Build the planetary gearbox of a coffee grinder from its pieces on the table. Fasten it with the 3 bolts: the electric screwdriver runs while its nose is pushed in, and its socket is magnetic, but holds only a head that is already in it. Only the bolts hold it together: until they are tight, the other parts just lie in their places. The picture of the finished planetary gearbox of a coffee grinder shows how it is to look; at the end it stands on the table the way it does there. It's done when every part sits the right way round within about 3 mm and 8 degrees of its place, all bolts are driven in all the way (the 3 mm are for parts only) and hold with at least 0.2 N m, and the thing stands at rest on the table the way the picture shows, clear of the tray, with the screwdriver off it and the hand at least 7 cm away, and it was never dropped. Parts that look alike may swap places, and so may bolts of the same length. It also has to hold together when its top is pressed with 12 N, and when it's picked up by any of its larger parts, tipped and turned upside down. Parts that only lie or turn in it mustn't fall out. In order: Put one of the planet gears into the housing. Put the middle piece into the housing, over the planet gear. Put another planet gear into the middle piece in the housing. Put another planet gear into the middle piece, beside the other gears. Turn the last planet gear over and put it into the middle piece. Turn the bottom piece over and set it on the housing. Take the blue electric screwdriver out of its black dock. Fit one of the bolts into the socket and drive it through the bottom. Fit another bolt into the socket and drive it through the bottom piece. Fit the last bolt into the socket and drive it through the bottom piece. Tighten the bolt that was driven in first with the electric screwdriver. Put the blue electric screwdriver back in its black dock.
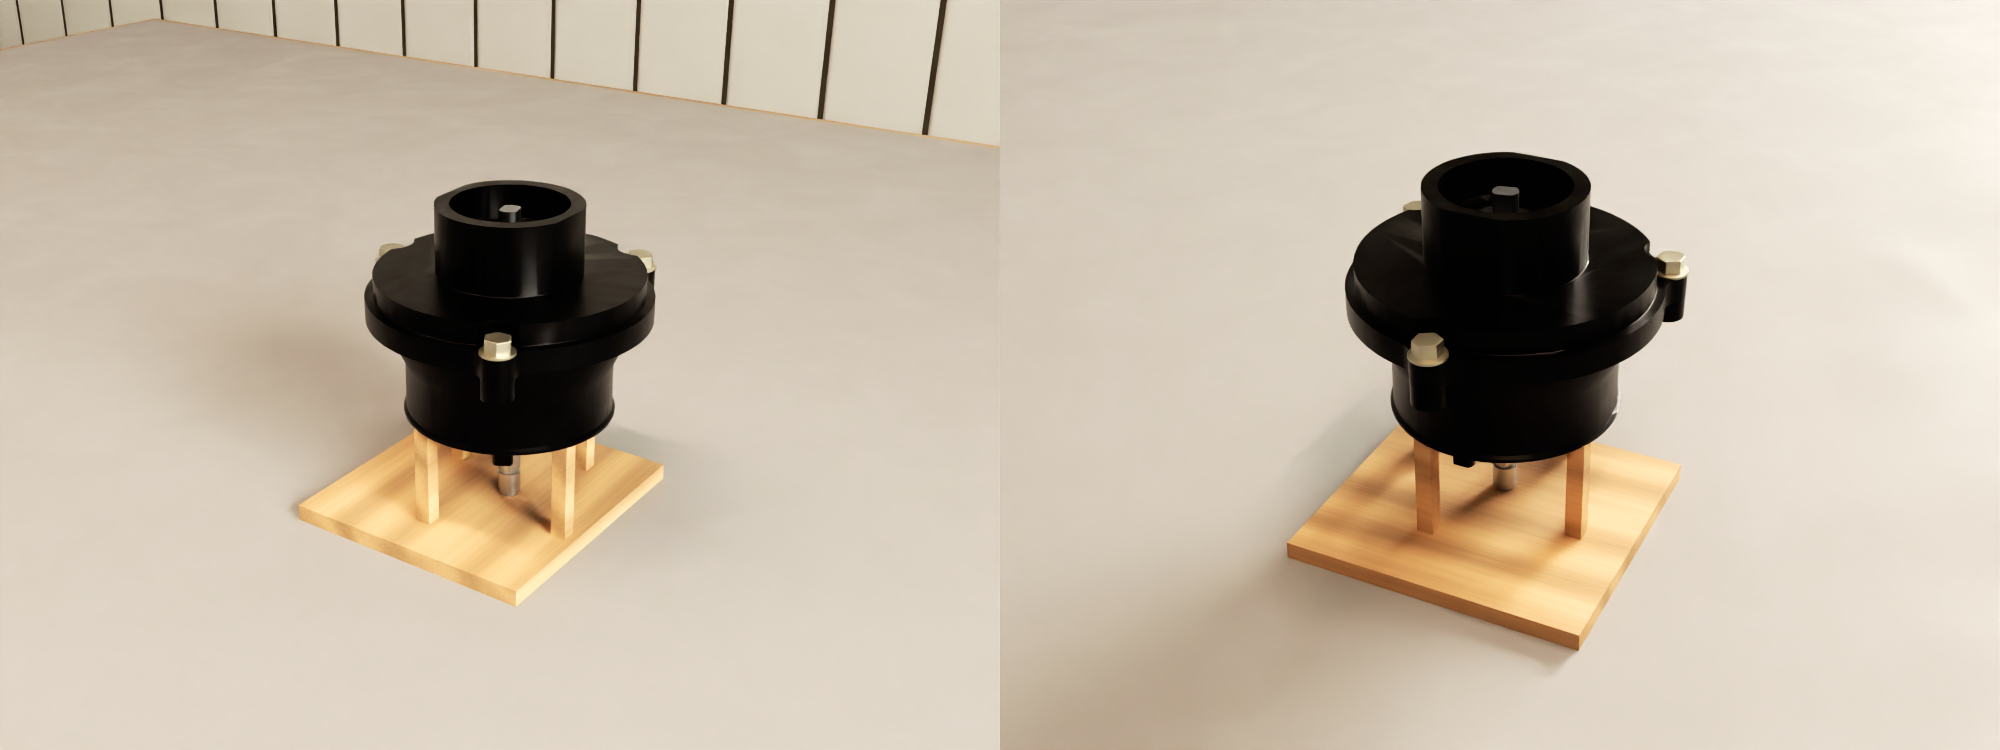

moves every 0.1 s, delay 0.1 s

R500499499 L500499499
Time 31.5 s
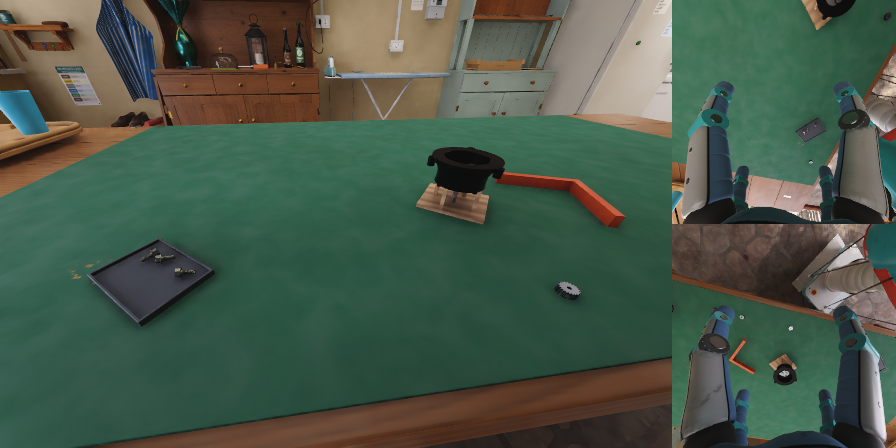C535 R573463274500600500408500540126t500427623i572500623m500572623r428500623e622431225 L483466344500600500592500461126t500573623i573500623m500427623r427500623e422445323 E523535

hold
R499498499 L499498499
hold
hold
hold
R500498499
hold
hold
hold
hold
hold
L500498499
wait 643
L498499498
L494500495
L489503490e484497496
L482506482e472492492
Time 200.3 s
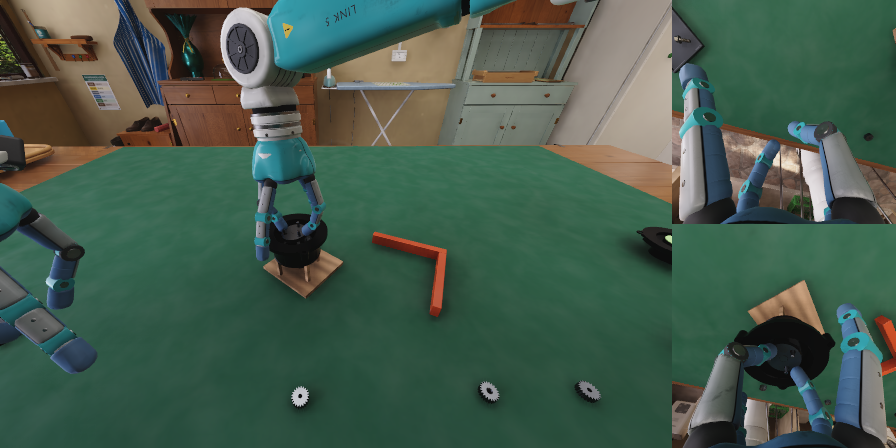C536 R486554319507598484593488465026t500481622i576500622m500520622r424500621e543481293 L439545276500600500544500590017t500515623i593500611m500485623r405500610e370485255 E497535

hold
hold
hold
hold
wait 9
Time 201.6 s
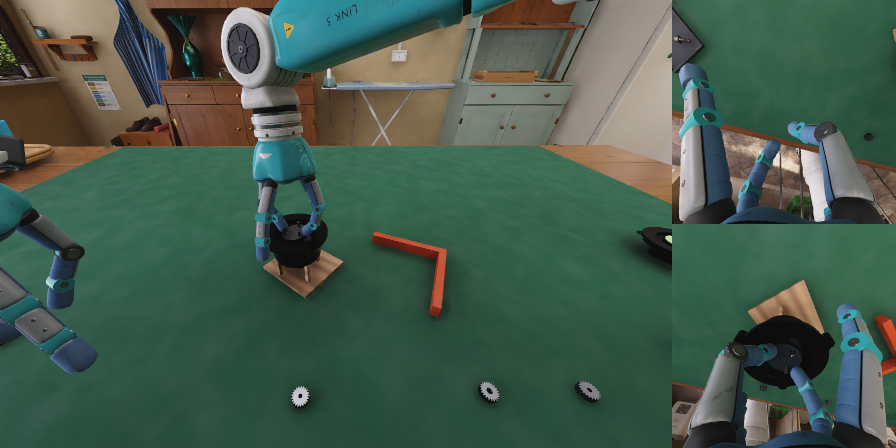C536 R486554319507599484593488465026t500481622i576500622m500520622r424500621e543481293 L439545276500600500544500590017t500515623i593500611m500485623r405500610e370485255 E497535

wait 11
R500499499
hold
hold
hold
hold
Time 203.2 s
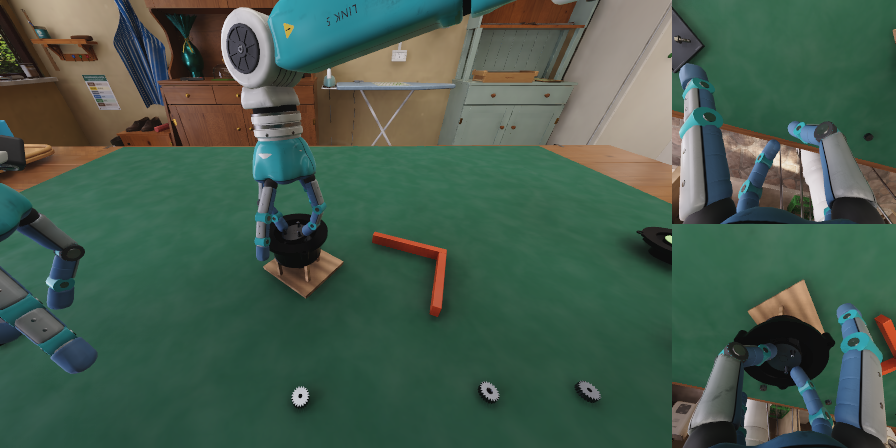C536 R486554319507599484593488465026t500481622i576500622m500520622r424500621e543481293 L439545276500600500544500590017t500515623i593500611m500485623r405500610e370485255 E497535

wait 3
R500499499500501501500
R500499500497503501500
R500499500495504502500
R500499500497500502500
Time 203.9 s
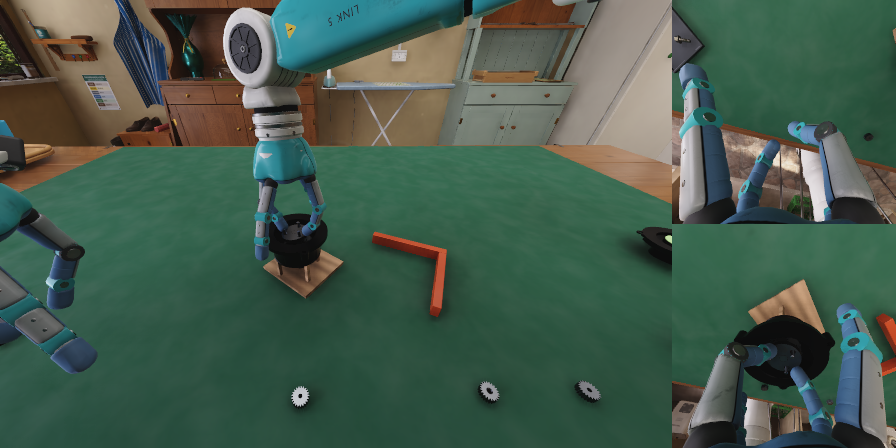C536 R486554319506598484593488464026t500481622i576500622m500520622r424500621e543482293 L439545276500600500544500590017t500515623i593500611m500485623r405500610e370485255 E497535

R501499500499496501500
hold
hold
hold
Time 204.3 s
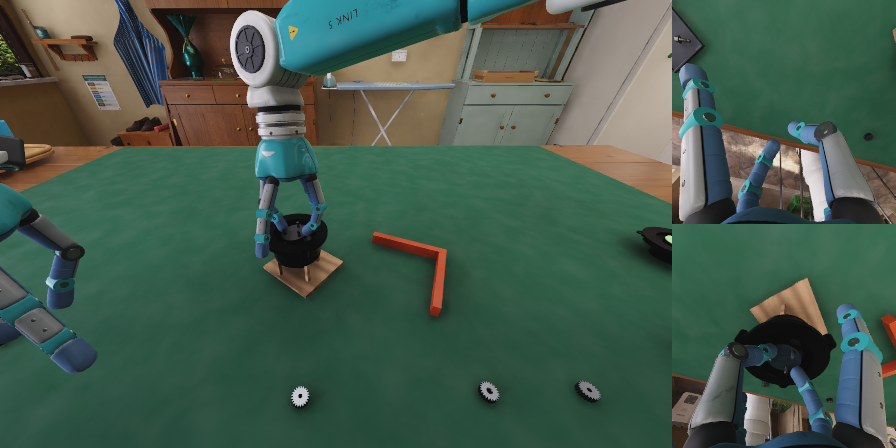C536 R486554319505598479593488466026t500481622i576500622m500520622r424500621e542482293 L439545276500600500544500590017t500515623i593500611m500485623r405500610e370485255 E497535

hold
hold
hold
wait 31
R500499500500499500500
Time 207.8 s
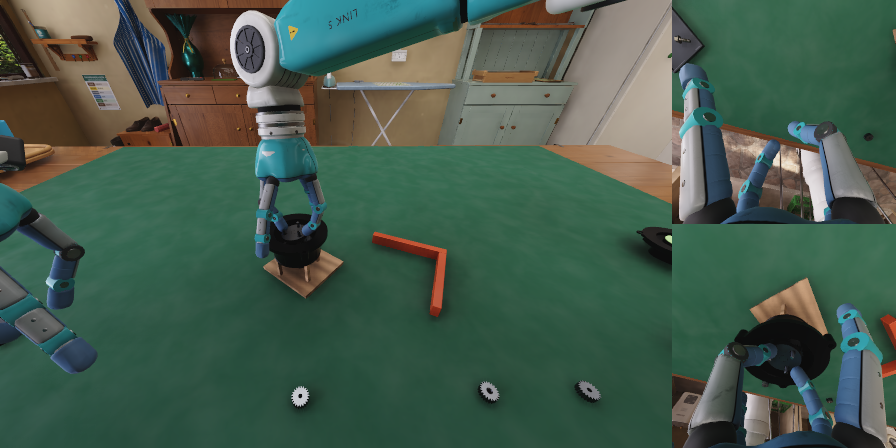C536 R486554319505598479593488466026t500481622i576500622m500520622r424500621e543482293 L439545276500600500544500590017t500515623i593500611m500485623r405500610e370485255 E497535

R500499500498498501500
R500499500495498502500
R500499500495500502500
R500499500498503501500
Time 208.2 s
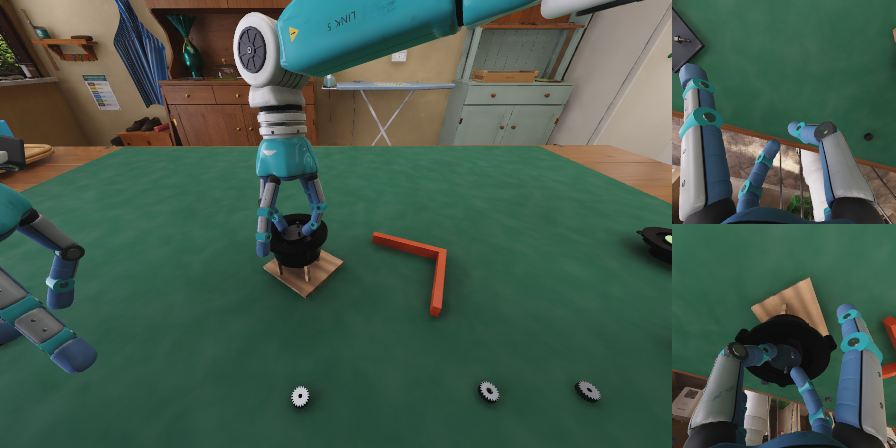C536 R486554319504597476594488468026t500481622i576500622m500520622r424500621e541483292 L439545276500600500544500590017t500515623i593500611m500485623r405500610e370485255 E497535

R500499500500504500500
hold
hold
hold
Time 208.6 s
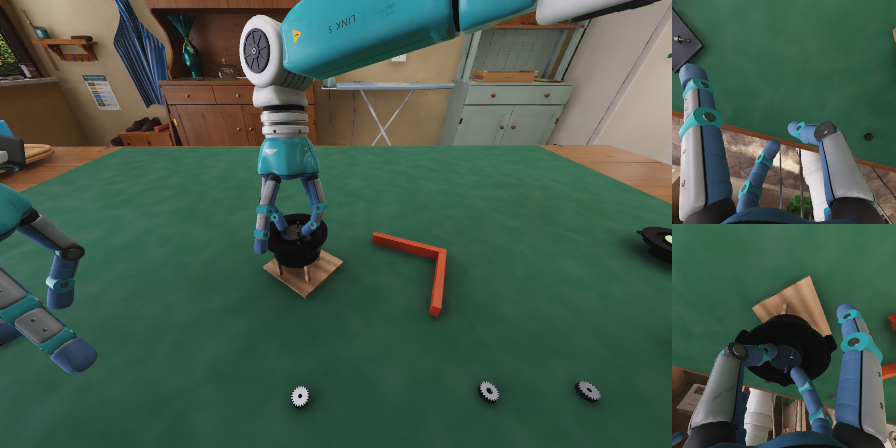C536 R486554319502596474593488465026t500481622i576500622m500520622r424500621e541484292 L439545276500600500544500590017t500515623i593500611m500485623r405500610e369485255 E497535

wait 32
R501499499499501501500
R501499500497503501500
R501499500497501501500
R500499499498497501500
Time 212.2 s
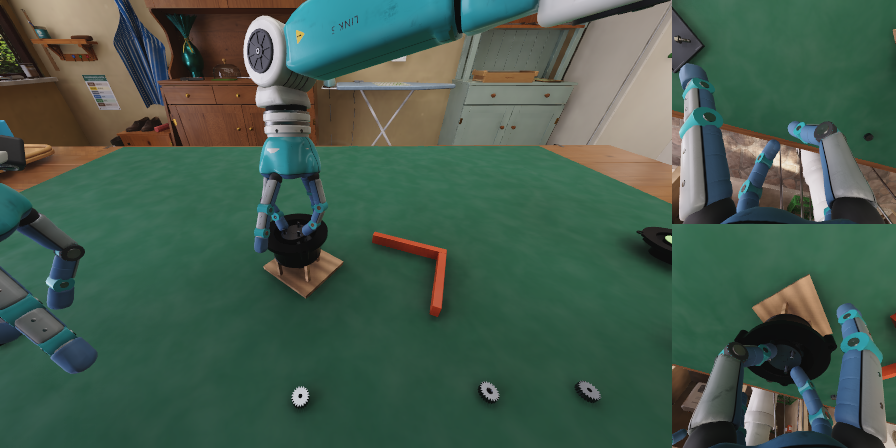C536 R486554319501596472592488463026t500481622i576500622m500520622r424500621e541484292 L439545276500600500544500590017t500515623i593500611m500485623r405500610e370485255 E497535

R500498499499496500500
R500498499500498500500
hold
hold
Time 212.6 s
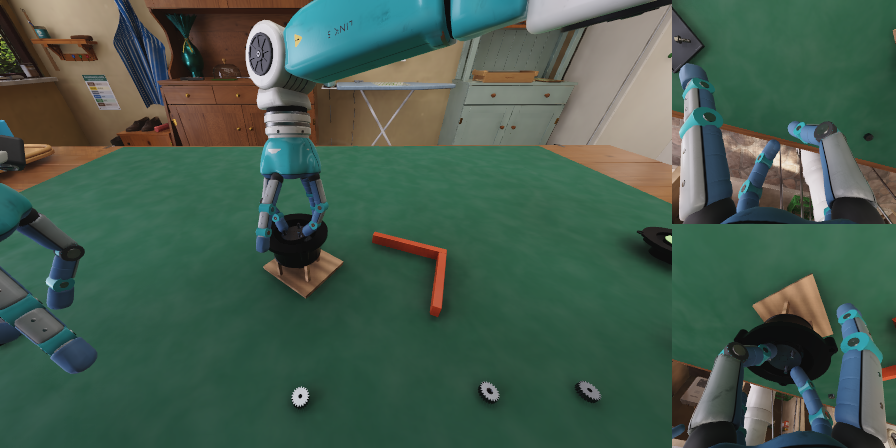C536 R486554319501595470594488467026t500481622i576500622m500520622r424500621e540485291 L439545276500600500544500590017t500515623i593500611m500485623r405500610e370485254 E497535

hold
hold
hold
hold
hold
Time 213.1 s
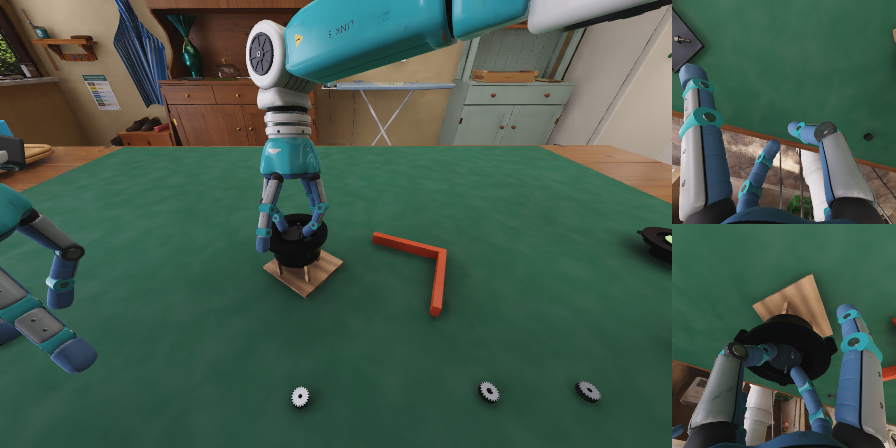C536 R486554319501595470594488467026t500481622i576500622m500520622r424500621e540485291 L439545276500600500544500590017t500515623i593500611m500485623r405500610e370485254 E497535

hold
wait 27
R501498499502500503500
R502499498504501506500
R502499498505501507500
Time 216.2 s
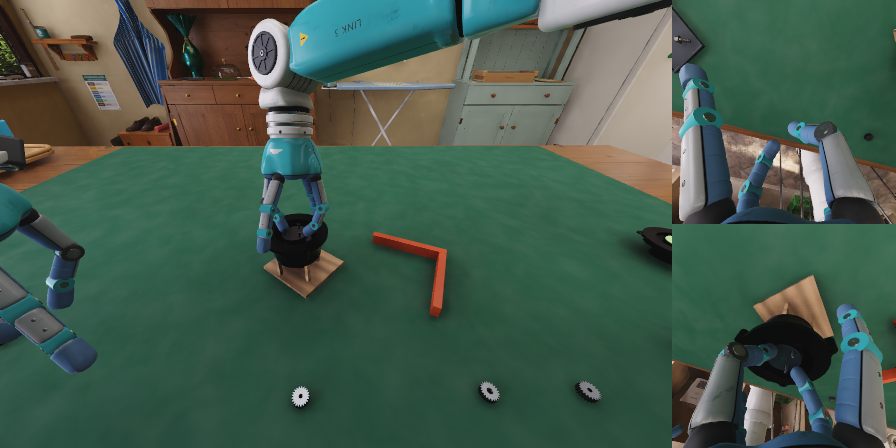C536 R486554319498596472594492466026t500481622i576500622m500520622r424500621e542485292 L439545276500600500544500590017t500515623i593500611m500485623r405500610e370485254 E497535

R501499497505500505500
R501499498503500503500
R501500499
Rt500514493i504500498m500479488r497500499
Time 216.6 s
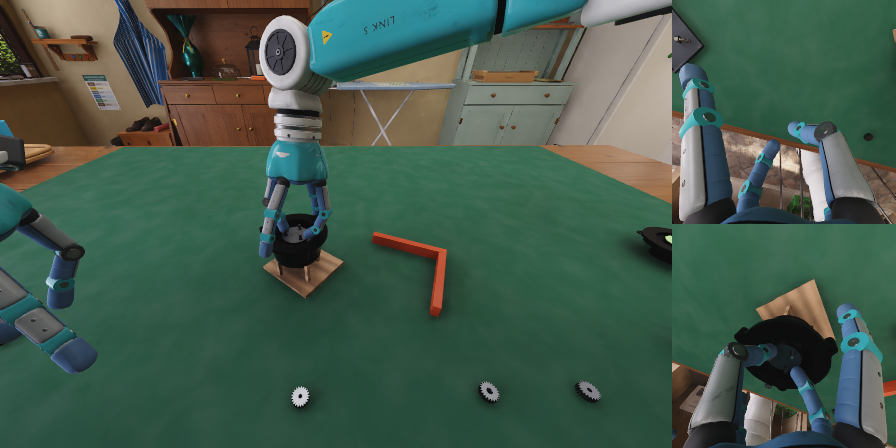C536 R487555319492597477594500465026t500481622i576500622m500520622r424500621e551484295 L439545276500600500544500590017t500515623i593500611m500485623r405500610e370485254 E497535

Rt500505498i512500494m500491496r490500494
Rt500497501i517500490m500502500r483500489
Rt500495501i515500490m500505501r486500491
Rt500495501i509500492m500506501r490500493
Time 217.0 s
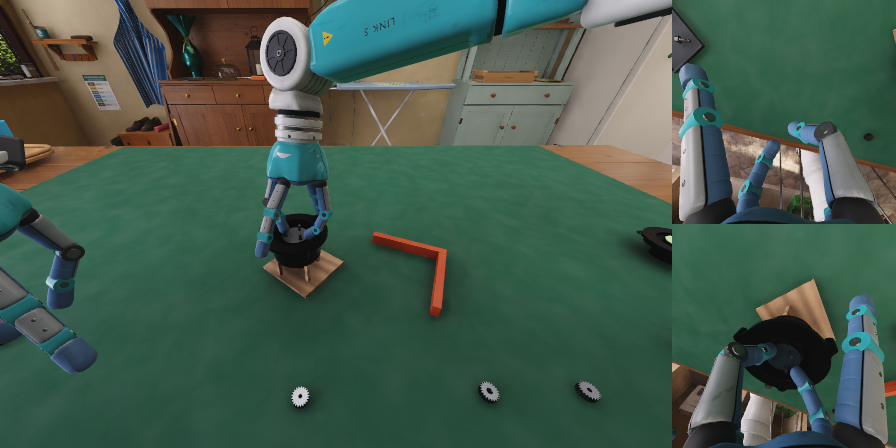C536 R487555319492597477594500465027t500479623i588500615m500519622r413500615e551484295 L439545276500600500544500590017t500515623i593500611m500485623r405500610e370485254 E497535

Ri504500496
Rt500499500i503500497m500507502r496500497
Rt500498500m500509502
R500497499i506500495m500510502
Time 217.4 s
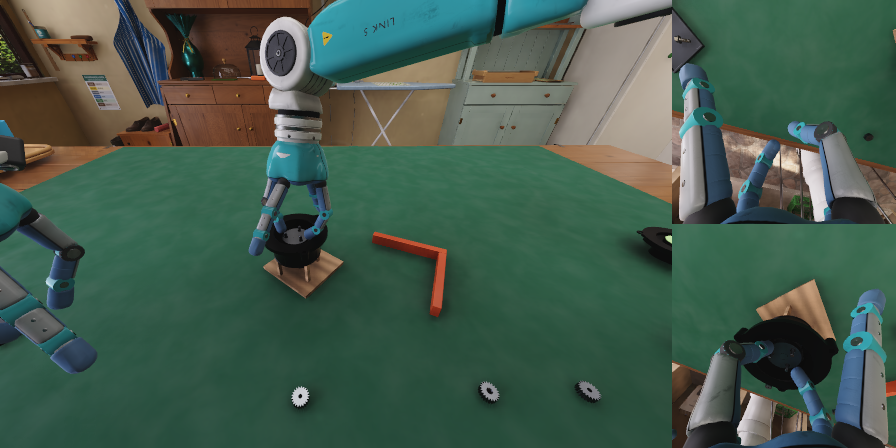C536 R487555319492597477594500466031t500476623i592500612m500521622r405500610e551484295 L439545276500600500544500590017t500515623i593500611m500485623r405500610e370485254 E497535

R500495499t500497500m500512502r499500499
R500491499t500495500i503500497m500513502
R499488500m500512502
R499491500t500498500i501500499
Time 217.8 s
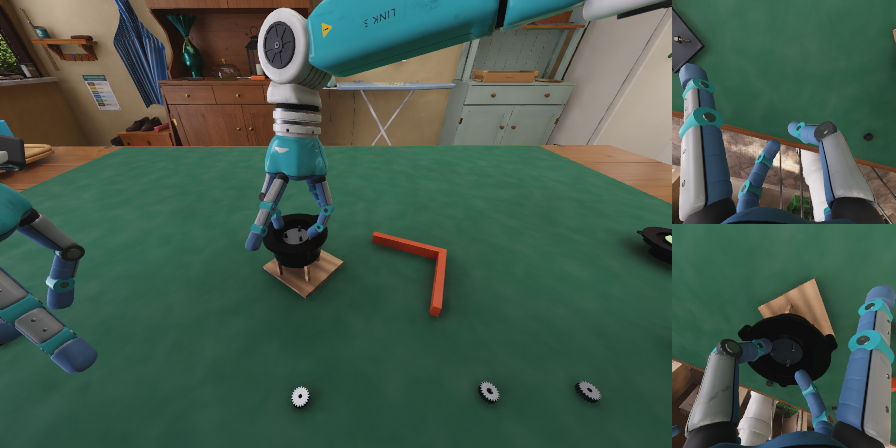C536 R486552319492597477594499465044t500472623i595500609m500530623r404500608e551483295 L439545276500600500544500590017t500515623i593500611m500485623r405500610e370485254 E497535

R499495499i503500497m500498500
R500497499t500501500i503500497m500494499
Ri503500497
Ri502500498m500496499
